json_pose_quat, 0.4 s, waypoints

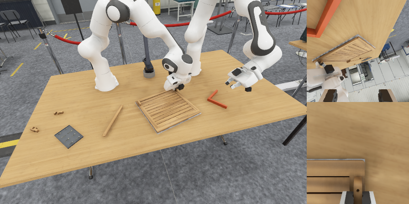R 297 132 801, -33 -8 -94, -26 97 0, 10. L 529 373 934, 0 -81 -59, 93 -21 29, 55. Camera 1155 -205 1467, -74 14 -65, 23 97 -5
{"right": {"position": [0.297, 0.132, 0.801], "rotation": [0.172, 0.129, -0.976, 0.021], "gripper": 0.010}, "left": {"position": [0.529, 0.373, 0.934], "rotation": [0.376, 0.734, 0.503, -0.256], "gripper": 0.055}}

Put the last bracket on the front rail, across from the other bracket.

{"right": {"position": [0.297, 0.132, 0.797], "rotation": [0.171, 0.129, -0.976, 0.021], "gripper": 0.025}}
